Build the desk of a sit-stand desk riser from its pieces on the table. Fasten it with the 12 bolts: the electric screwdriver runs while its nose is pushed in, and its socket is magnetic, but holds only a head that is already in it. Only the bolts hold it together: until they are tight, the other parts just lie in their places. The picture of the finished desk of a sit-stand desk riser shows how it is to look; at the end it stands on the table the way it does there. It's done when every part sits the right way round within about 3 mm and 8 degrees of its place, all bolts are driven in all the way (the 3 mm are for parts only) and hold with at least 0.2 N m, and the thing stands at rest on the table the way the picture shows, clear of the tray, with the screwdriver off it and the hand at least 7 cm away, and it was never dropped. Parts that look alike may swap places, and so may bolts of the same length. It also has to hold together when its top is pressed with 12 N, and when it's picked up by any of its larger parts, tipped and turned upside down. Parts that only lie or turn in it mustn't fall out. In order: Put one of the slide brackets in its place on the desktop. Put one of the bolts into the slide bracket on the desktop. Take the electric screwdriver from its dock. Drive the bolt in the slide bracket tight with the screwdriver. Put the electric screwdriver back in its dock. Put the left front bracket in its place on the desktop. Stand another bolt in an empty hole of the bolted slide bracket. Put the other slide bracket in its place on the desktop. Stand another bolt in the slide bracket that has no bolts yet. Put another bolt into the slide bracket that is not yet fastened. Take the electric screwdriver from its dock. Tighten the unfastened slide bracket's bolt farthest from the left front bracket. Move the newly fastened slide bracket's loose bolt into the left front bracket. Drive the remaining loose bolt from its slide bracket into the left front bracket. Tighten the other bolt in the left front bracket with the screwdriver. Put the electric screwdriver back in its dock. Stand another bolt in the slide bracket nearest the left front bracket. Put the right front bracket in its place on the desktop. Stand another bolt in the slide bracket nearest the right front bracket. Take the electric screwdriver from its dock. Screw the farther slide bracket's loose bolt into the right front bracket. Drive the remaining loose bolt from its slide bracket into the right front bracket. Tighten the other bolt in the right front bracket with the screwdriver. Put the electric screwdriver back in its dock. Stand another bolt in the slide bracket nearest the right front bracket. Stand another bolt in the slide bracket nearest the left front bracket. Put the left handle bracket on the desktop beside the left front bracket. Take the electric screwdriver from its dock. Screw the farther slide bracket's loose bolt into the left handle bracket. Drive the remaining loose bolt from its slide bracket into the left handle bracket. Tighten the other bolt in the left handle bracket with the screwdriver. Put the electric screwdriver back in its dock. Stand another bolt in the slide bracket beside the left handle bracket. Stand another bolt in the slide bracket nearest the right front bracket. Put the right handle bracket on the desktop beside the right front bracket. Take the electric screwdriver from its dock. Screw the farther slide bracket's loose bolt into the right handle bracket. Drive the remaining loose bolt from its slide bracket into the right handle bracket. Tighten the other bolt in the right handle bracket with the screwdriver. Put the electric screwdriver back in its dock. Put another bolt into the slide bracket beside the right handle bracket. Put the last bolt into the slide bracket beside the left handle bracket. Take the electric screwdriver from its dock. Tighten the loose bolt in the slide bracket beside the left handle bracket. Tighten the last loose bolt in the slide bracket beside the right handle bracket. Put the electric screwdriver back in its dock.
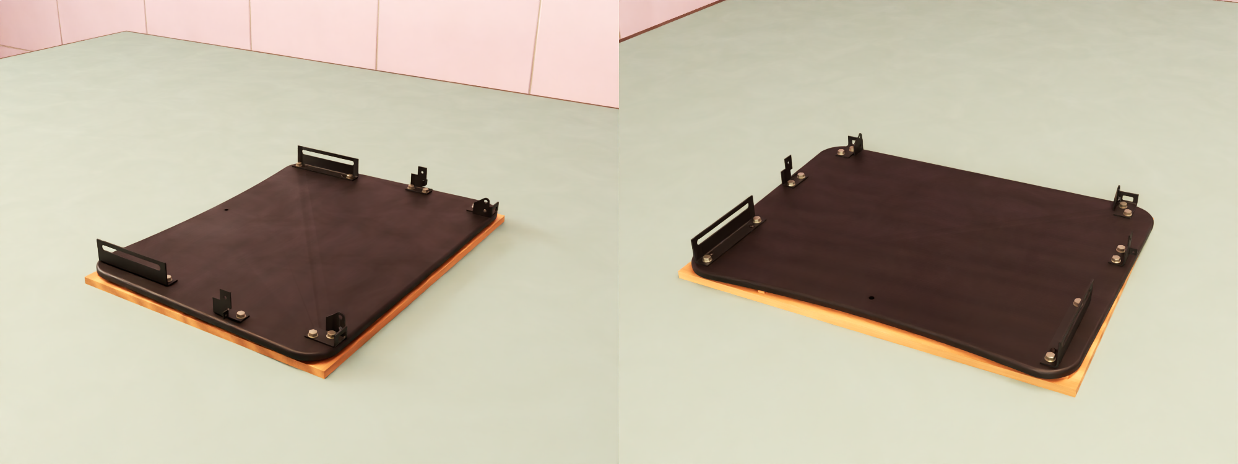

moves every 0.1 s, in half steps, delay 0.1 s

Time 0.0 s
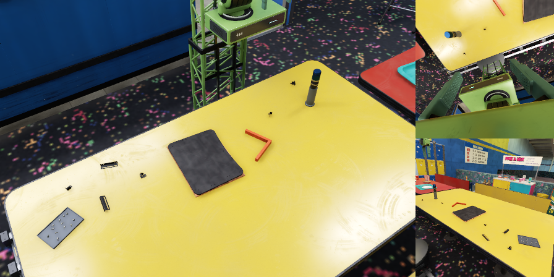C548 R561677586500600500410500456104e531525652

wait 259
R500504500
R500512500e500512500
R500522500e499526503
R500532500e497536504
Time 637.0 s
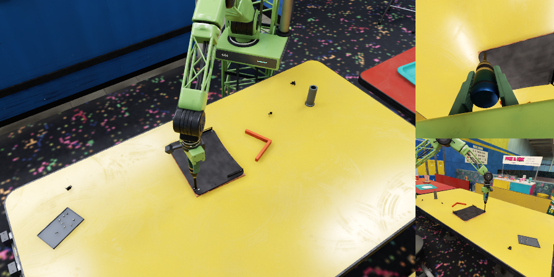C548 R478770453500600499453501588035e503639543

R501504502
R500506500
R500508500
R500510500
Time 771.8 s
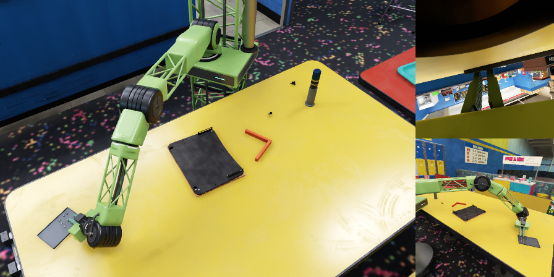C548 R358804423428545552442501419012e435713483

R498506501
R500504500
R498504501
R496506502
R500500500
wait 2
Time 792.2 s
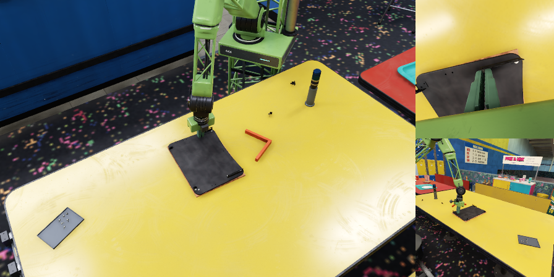C548 R481804525493599514589500545005e500634556

R503498501
hold
R500502500
hold
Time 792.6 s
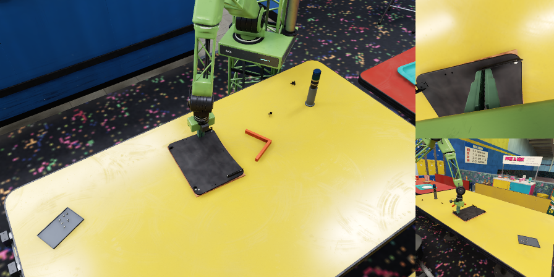C548 R482804525493599514589500545005e500634556

hold
R502502499
hold
hold
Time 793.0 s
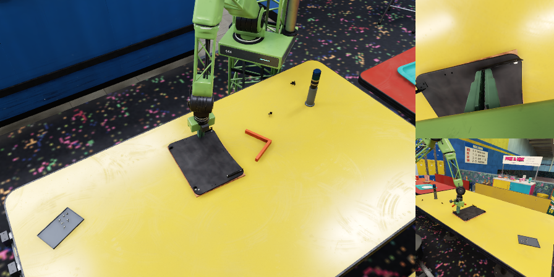C548 R482804525493599514589500545005e500634556

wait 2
R498502501
hold
R499502498
hold
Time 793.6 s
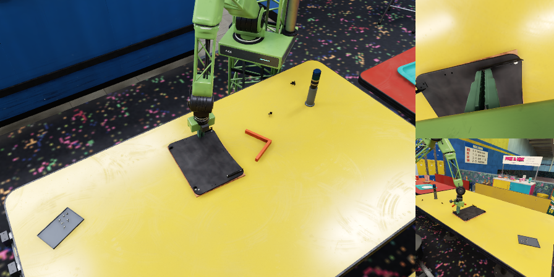C548 R482804525493599514589500545005e500634556

R500500500
R500502500
hold
hold
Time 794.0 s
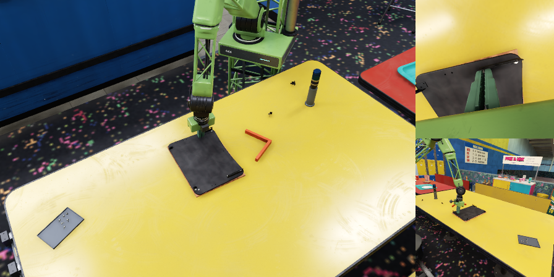C548 R482804525493599514589500545005e500634556

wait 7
R499500498
hold
R500498500
R501498502
R499498503
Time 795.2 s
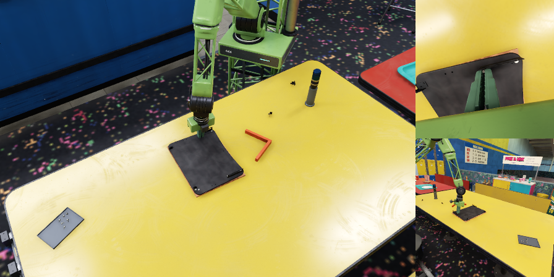C548 R482804525493599514589500545005e500634556

R498500501
R500502500
R502502499
hold
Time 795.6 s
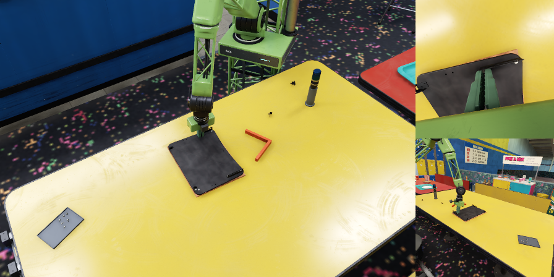C548 R482804525493599514589500545005e500634556

R501500502
hold
R498502501
hold
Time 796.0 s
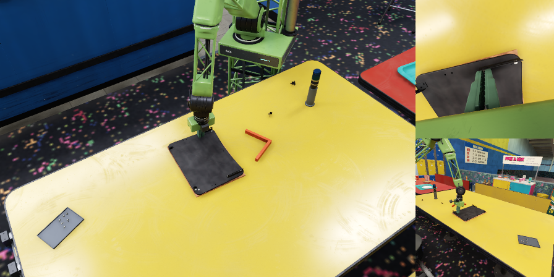C548 R482804525493599514589500545005e500634556

R499502498
hold
R501502497
hold
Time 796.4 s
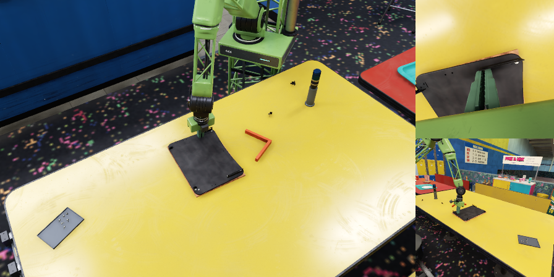C548 R482804525493599514589500545005e500634556

R502502499
R502502499
R500502500
R500502500
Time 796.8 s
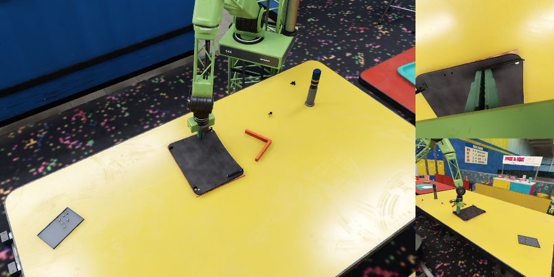C548 R482805525493599514589500545005e500635555

R498502501
hold
R499502498
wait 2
R500502500
